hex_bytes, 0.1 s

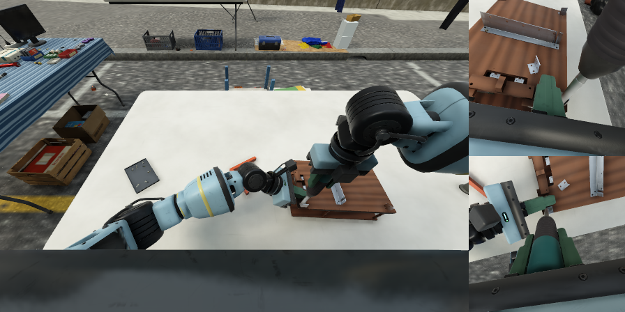R 217 374 210, 0 100 1, 100 0 -5, 33. L 231 507 239, 88 47 -5, -5 -1 -100, 0. Base. Camera 608, 0 78 62, 100 0 0

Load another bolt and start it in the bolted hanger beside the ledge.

800800800800800800FF0800800800800800800FFF800800800
